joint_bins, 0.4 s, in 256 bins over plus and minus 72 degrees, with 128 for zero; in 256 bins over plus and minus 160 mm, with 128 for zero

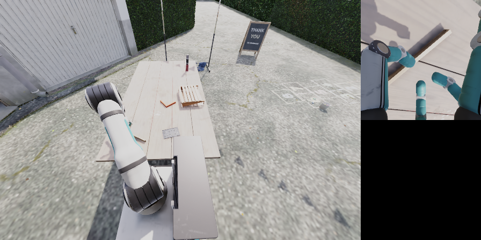R joints 61 50 91 19 26 43, 402 -538 849, 23 -13 -96, -49 -87 0, 39, tips 0 -28 132, 113 -36 129, 16 22 132, -16 22 133, -112 -37 129. Torso joints 723. Base. Head -92 49. Camera -61 106 1667, -2 -66 -75, -100 3 0

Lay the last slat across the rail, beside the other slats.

128 138 118 100 148 151 50 128 132 126 125 129 130 126 126 126 130 126 126 130 129 130 128 128 128 128 128 128
